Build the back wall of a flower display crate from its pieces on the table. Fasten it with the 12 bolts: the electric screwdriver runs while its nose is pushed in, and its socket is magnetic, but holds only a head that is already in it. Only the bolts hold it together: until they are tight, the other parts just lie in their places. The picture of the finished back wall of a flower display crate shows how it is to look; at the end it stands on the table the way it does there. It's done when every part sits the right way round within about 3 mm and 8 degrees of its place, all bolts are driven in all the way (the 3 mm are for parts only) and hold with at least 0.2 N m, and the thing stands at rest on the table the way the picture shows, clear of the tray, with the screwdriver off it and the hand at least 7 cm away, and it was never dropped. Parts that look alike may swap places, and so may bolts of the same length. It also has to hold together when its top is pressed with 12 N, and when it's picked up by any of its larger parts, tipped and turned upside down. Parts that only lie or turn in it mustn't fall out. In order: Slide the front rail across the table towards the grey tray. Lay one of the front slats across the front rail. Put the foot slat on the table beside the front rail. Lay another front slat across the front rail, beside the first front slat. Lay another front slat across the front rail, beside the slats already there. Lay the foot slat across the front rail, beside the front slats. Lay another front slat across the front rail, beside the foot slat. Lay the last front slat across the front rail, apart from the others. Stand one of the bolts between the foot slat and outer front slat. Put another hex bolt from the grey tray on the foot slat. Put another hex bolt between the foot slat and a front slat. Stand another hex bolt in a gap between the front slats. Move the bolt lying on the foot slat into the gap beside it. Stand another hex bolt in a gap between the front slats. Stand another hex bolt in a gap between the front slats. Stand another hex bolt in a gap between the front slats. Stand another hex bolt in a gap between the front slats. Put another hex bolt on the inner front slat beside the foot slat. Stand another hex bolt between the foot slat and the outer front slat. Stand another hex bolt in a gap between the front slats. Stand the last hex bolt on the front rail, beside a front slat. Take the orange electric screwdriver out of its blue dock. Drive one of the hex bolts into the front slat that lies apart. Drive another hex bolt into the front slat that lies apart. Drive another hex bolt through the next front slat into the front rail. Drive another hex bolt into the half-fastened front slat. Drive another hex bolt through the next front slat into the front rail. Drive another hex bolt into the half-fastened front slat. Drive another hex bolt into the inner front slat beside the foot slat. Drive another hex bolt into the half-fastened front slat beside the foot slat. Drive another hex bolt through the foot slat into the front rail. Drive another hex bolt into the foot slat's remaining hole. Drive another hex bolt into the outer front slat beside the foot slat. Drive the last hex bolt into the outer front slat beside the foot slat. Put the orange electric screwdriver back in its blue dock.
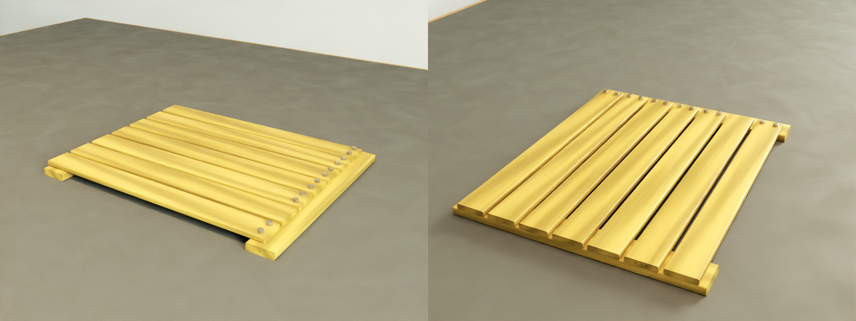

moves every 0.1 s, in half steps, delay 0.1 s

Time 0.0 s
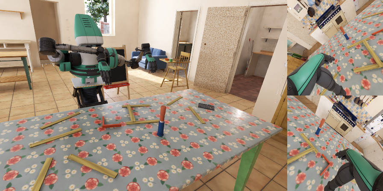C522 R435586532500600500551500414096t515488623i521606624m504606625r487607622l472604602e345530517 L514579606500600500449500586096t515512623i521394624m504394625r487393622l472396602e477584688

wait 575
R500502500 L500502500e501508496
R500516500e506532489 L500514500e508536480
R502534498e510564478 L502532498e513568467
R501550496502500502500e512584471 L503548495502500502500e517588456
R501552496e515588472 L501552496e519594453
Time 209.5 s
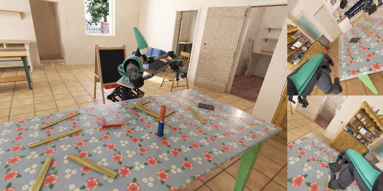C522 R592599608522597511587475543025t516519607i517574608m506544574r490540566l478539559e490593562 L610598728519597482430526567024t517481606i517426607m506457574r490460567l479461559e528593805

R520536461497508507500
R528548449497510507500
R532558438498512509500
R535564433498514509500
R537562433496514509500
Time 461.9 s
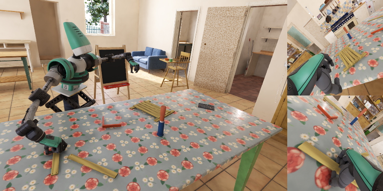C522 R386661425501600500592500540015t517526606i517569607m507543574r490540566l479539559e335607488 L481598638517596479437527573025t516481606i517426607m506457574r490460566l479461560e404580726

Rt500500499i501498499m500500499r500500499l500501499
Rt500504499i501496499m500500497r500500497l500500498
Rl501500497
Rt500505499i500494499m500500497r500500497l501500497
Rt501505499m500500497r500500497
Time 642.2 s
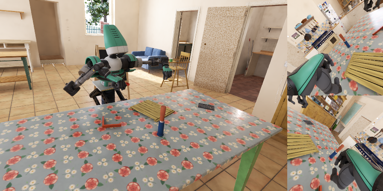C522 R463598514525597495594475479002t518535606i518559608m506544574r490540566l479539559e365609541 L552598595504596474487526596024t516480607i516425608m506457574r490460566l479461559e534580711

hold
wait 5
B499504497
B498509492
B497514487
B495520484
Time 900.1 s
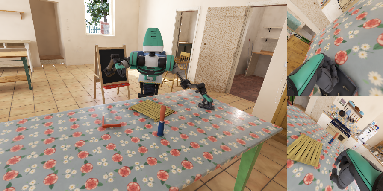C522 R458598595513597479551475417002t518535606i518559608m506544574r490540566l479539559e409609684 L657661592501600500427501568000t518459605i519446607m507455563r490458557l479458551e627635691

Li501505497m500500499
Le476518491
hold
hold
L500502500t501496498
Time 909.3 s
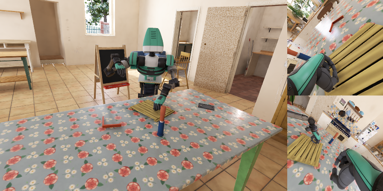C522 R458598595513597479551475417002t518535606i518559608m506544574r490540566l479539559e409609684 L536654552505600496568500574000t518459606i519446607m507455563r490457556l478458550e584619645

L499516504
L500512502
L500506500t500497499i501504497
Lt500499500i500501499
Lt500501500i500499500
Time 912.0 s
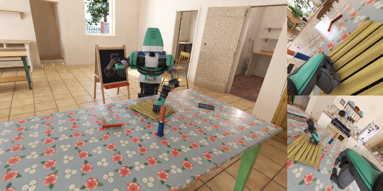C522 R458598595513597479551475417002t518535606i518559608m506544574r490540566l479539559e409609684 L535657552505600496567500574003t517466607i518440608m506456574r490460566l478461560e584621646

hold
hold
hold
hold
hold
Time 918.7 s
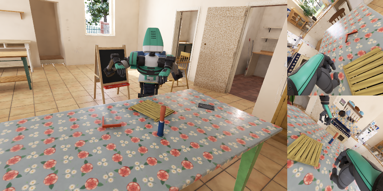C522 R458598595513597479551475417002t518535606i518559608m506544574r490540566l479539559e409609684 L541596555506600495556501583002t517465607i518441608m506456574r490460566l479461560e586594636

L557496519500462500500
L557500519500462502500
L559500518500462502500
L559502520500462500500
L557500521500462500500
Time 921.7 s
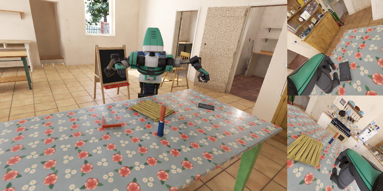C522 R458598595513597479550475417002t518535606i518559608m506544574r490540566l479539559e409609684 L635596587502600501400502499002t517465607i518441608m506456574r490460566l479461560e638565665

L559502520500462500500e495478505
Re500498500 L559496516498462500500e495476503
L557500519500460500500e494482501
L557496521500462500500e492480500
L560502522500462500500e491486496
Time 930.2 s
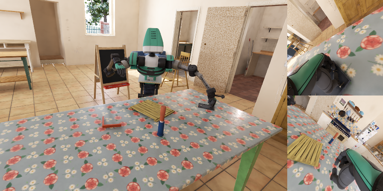C522 R458598595513597479551475417002t518535606i518559608m506544574r490540566l479539559e409610684 L671661595500600500436500423002t517465607i518441608m506456574r490460566l479461560e628586652

Li500499500
L500502500
hold
Li500499501
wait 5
Lt500499499i500501500
Lt500497498i500503499m500500498r500500498l500499498
L500500500t501494497i501505498m500500497r500500497l501500497
Lm500500497r500500497l501500497
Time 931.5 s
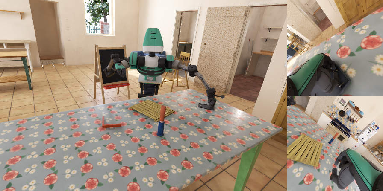C522 R458598595513597479551475417002t518535606i518559608m506544574r490540566l479539559e409610684 L671661595501600500436500423000t517464605i518442607m506456574r490460566l479461559e628586652

Lt500497499m500500497r500500497l501499497
Lt500498500i500502500m500500497r500500497l501500497
L500500502m500500497r500500497l500500498
Lt500497499i500503499m500500497r500500497l500500498
Lt500497499m500500497r500499497l500500498
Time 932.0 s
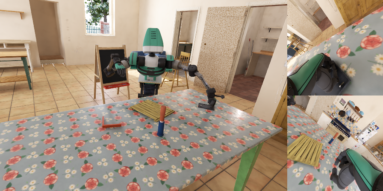C522 R458598595513597479551475417002t518535606i518559608m506544574r490540566l479539559e409610684 L671661595500600500436500424000t518460604i519446606m506456568r490460561l480461555e628586652

L500502500t500498500i500502500m500500497l500499498
Lt500499500i500501500m500500497r500499498
Lm500499499r500499499l500499500
Lt500497499i500503499l500499500
Lr500499499
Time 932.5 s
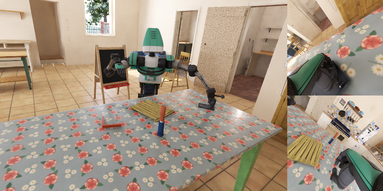C522 R458598595513597479550475417002t518535606i518559608m506544574r490540566l479539559e409610684 L671661595501600500436500423000t518459605i519446606m506456564r490459558l479460552e628586652

L500500500t501496498i501504498m500500499l500499499
Lt501495498
Lr500499499
hold
hold
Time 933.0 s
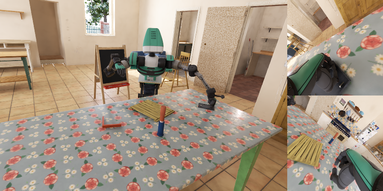C522 R458598595513597479551475417002t518535606i518559608m506544574r490540566l479539559e409610684 L671661595501600500436500423000t518459605i519446607m506455563r490457557l478458551e628586652

Lm500499499
Le510558520
hold
L509502506
L512502508
hold
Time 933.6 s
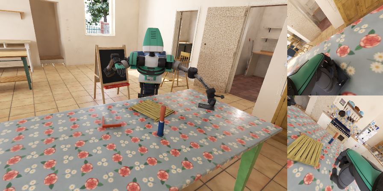C522 R457598595513597479550475417002t518535606i518559608m506544574r490540566l479539559e409609684 L671661595500600500435500424000t518459605i519446607m506454563r490457556l478458551e629592654

hold
hold
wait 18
Li500504498
hold
hold
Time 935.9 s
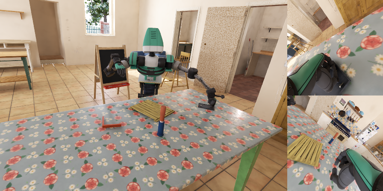C522 R458598595513597479550475417002t518535606i518559608m506544574r490540566l479539559e409609684 L672661595501600500436500423000t518459605i519446607m506454563r490457556l478458551e630593655

hold
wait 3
L500498500
L500494500
L500486500
L496478501
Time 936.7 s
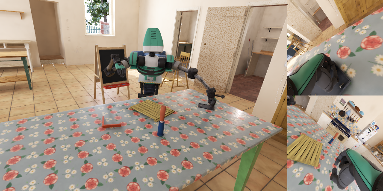C522 R458598595513597479551475417002t518535606i518559608m506544574r490540566l479539559e409609684 L672660595501600500436500423000t518459605i519446607m506454562r490457556l478458551e630593655

L487472499
L478470494
L470470492
L461474488
L456478487500502502500
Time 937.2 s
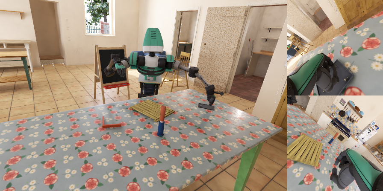C522 R458598595513597479551475417002t518535606i518559608m506544574r490540566l479539559e409609684 L666653594501600500436500423000t518459605i519446607m506454562r490457556l478458551e632590656

L456484485501506504500t500495497
L460488484499510506500
L465496481499514506500
L469502480500520508500
L471506479500524510500
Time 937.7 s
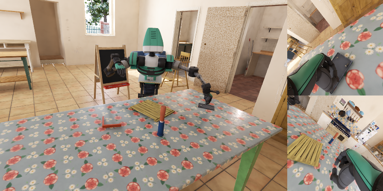C522 R458598595513597479551475417002t518535606i518559608m506544574r490540566l479539559e409609684 L656650589497600500429497429000t518459605i519446607m506454562r490457556l478458551e631589655

L473506479501524512500
L473506479501522512500
L473508479498524511500
L474508481498524511500
L474508481500524510500
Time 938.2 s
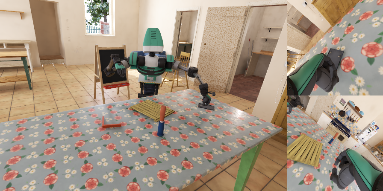C522 R458598595513597479551475417002t518535606i518559608m506544574r490540566l479539559e409609684 L648652584486599501416489447000t518459605i519446607m506454562r490457556l478458551e629589654

L472508481500524510500
L470508482500524508500e497494496
L470506484498524509500
L470504484498526509500
L470504486500526508500
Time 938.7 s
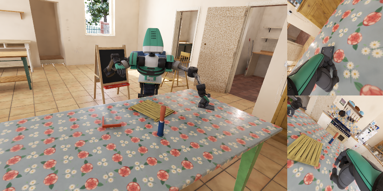C522 R458598595513597479551475417002t518535606i518559608m506544574r490540566l479539559e409610684 L640654579479598505407481467000t518459605i519446607m506454562r490457556l478458551e628589653

L470504486500524508500
L470504484500524508500
L470506484500524508500
L468506484500524508500
L468504484498526509500
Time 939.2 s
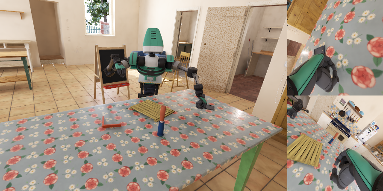C522 R458598595513597479551475417002t518535606i518559608m506544574r490540566l479539559e409610684 L631655575473596511404474489000t518459605i519446607m506454562r490457556l478458551e627590652

L468502486497526507500
L471502488499524506500
L469502488499524506500
L468502486497526507500
L468502486497526507500
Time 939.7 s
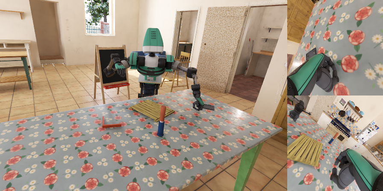C522 R458598595513597479551475417002t518535606i518559608m506544574r490540566l479539559e409610684 L623656571470594516406468512000t518459605i519446607m506454562r490457556l478458551e626590651

L468502486499524506500
L467502489499524506500
L467502489497526505500
L469502490497526505500
L469500490497526505500
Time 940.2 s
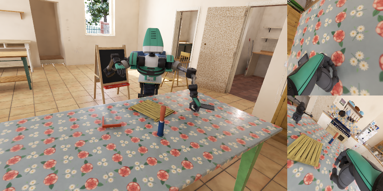C522 R458598595513597479551475417002t518535606i518559608m506544574r490540566l479539559e409610684 L614657568470593522413464535000t518459605i519446607m506454562r490457556l478458551e624591650

L467500491497524505500e491494496
L467502491499524504500
L467500491497526505500
L467502491496526503500
L467498489496524503500
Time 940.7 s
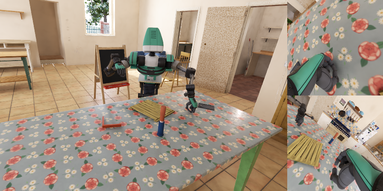C522 R458598595513597479550475417002t518535606i518559608m506544574r490540566l479539559e409609684 L605657566472592527426462555000t518459605i519446607m506454562r490457556l478458551e622591649

L467498491497526505500
L468498494496526503500
L468498494496526503500
L468498494496524503500
L468500492495524503500
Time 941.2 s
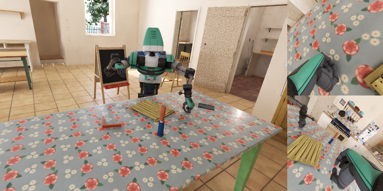C522 R458598595513597479551475417002t518535606i518559608m506544574r490540566l479539559e409609684 L598657564477592530440462570000t518459605i519446607m506454562r490457556l478458551e620592647

L466500493495526503500
L466500493496526503500
L466498493496526503500
L466498495494526501500
L468498494494526501500
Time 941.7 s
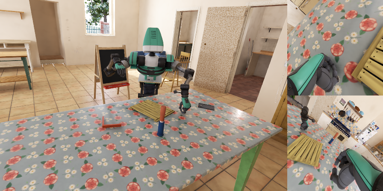C522 R458598595513597479551475417002t518535606i518559608m506544574r490540566l479539559e409609684 L588657561482593532462464585000t518459605i519446607m506454562r490457556l478458551e618593646

L469498496494524501500
L467498497494524501500e499496496
L467498497492524502500
L466496495492526502500
L466492495494526501500
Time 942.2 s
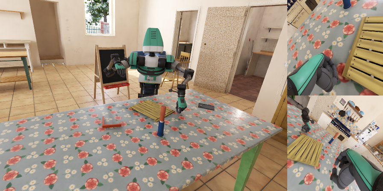C522 R458598595513597479551475417002t518535606i518559608m506544574r490540566l479539559e409610684 L579657560489595530483469593000t518459605i519446607m506454562r490457556l478458551e617593645

L465496497494524501500
L467496499492524502500
L467496499492524502500
L469496498492524502500
L467496501492526500500
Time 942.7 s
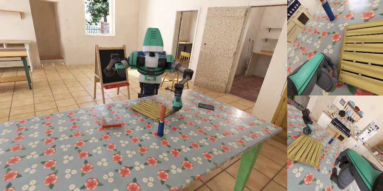C522 R458598595513597479551475417002t518535606i518559608m506544574r490540566l479539559e409609684 L570656559495597525505475597000t518459605i519446607m506454562r490457556l478458551e616594645

L465496499492526500500
L465494499492524500500
L467494499490524500500
L469494500490524500500
L467494501490524500500
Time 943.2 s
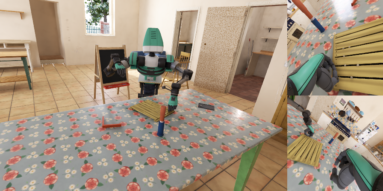C522 R458598595513597479551475417002t518535606i518559608m506544574r490540566l479539559e409609684 L562655558500598519526482595000t518459605i519446607m506454562r490457556l478458551e614594644

L465494499490524500500e491496496
L465494499490524500500
L465494499490524500500
L465496501490524500500t500495497
L465494501488524501500
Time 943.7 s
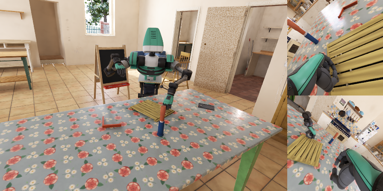C522 R458598595513597479550475417002t518535606i518559608m506544574r490540566l479539559e409609684 L552654558504600508549491587000t518459605i519446607m506454562r490457556l478458551e612595643

L464492502488524501500
L465492501489522498500
L472494502489518498500
L480496500492514500500
L486496501496510501500
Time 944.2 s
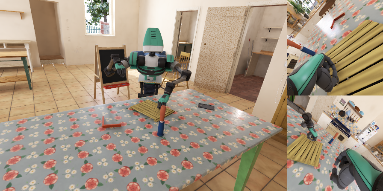C522 R458598595513597479551475417002t518535606i518559608m506544574r490540566l479539559e409609684 L544652558506600497565499576000t518459605i519446607m506454562r490457556l478458551e610596642

L492496500498506500500
L496498501
hold
hold
hold
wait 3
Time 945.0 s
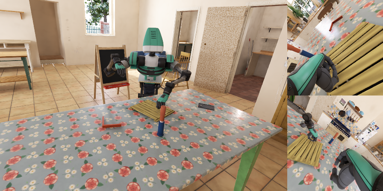C522 R458598595513597479551475417002t518535606i518559608m506544574r490540566l479539559e409609684 L542652557505600495568500574000t518459605i519446607m506454562r490457556l478458551e609596642

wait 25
Li501504498
hold
L500500500
L500502500
L498506502
L495512505
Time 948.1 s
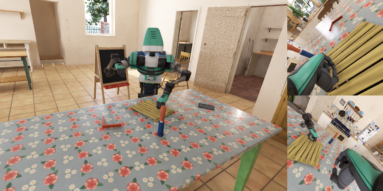C522 R458598595513597479551475417002t518535606i518559608m506544574r490540566l479539559e409609684 L542652557505600495568500574000t518459605i519446607m506454562r490457556l478458551e609596642

L493518506
L495518505
L496518503
L498512502
L500506502t500496497i500504499
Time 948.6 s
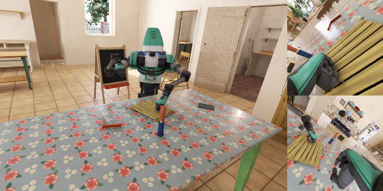C522 R458598595513597479551475417002t518535606i518559608m506544574r490540566l479539559e409609684 L541657558505600495568500574000t518459605i519446607m506454562r490457556l478458551e608598642

L500502502498502500500t500498499i500502500
Lt500501500i500499500
L500498500500500500500
Lt500503500i500497499m500500501r500501501l500500501
Li500498500m500501504r500501502l500502502
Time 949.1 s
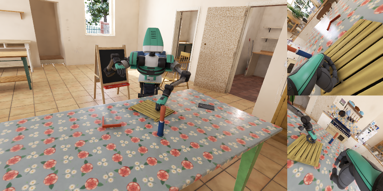C522 R458598595513597479551475417002t518535606i518559608m506544574r490540566l479539559e409609684 L541657559505600495568500573000t518459605i519445607m506454562r490457556l479458551e609598643

Lt500503501i500498501m500502507r500502505l500501503
Lt500505501i499496501m500502507r500502506l500501505
Lm500501507r500502506l500501505
Lr500501505l500501504
Ll500501503
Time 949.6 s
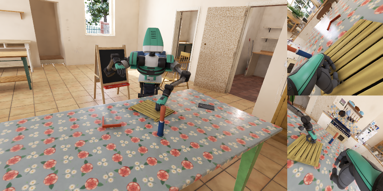C522 R458598595513597479551475417002t518535606i518559608m506544574r490540566l479539559e409609684 L541657559505600495568500573002t517465606i518440608m506457572r490460564l479460557e609598643

Lm500499502
hold
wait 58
L500496500
L500492500
L505484497
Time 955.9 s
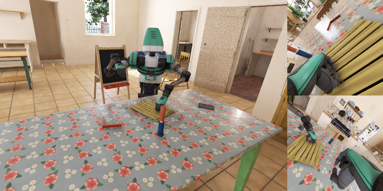C522 R458598595513597479551475417002t518535606i518559608m506544574r490540566l479539559e409609684 L541657559505600495568500573003t517466606i518440608m506456574r490460566l478461560e609598643

L515476495e510484500
L529470490
L536470488
L534474489
L525480493
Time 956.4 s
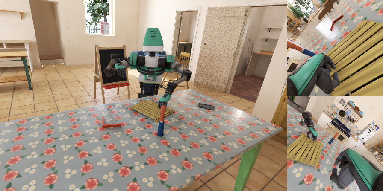C522 R458598595513597479551475417002t518535606i518559608m506544574r490540566l479539559e409609684 L547650556505600495568500573003t517466606i518440608m506456574r490460566l478461560e611595643

L514488497
hold
hold
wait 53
L502500502i500501500
L509500504500504500500t500497499i500503499m500500499r500500499l500500499
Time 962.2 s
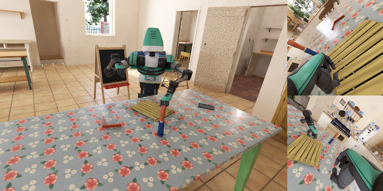C522 R458598595513597479551475417002t518535606i518559608m506544574r490540566l479539559e409609684 L550648556505600495568500573003t517466606i518440608m506456574r490460566l478461560e613594643

L520500510500508500500t501495498i501505498m500500497r500500497l501500497
L539500518500514500500t501494497i501506497
L559502528502518502500t500502501i500499501m500500501r500500501l500500501
L577502535502524502500l500500502
L590500540502530502500
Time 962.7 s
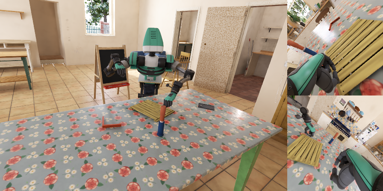C522 R458598595513597479551475417002t518535606i518559608m506544574r490540566l479539559e409609684 L558649559505600495575500567000t518461604i519445606m506456572r490460564l479461557e619595647

L597502543502532502500l500500501e552496542
L597504543504532499500
L595502543504532499500
L593502546504532501500
L593500544502532502500
